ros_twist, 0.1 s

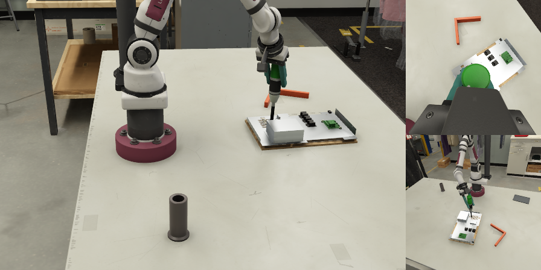R 382 82 919, 28 42 -86, 83 -56 -1, 33. Camera 1 -1324 1496, 11 88 -47, 99 -11 2

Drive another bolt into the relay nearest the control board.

twist: {linear: {x: -0.005, y: 0.003, z: 0.000}, angular: {x: 0.00, y: 0.00, z: 0.61}}
gripper: {position: 0.024}
